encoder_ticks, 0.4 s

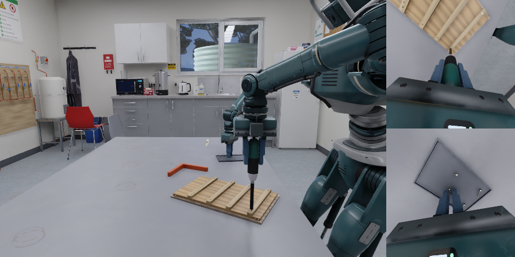R joints 83 54 -123 93 -98 52 -107, 429 -328 15, 1 0 -100, 50 87 0, 9. L joints 105 58 -119 114 -89 72 -36, 408 260 180, 0 0 -100, -100 1 0, 30. Torso joints 429. Base. Camera 529 948 404, 7 -98 -19, -100 -7 -1
2993,2667,650,3106,936,2637,827,9,3240,2703,697,3347,1034,2864,1639,30,429,0,0,2048

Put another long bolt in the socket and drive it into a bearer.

2990,2665,652,3098,944,2638,821,0,3231,2703,694,3342,1031,2854,1634,0,429,0,0,2048
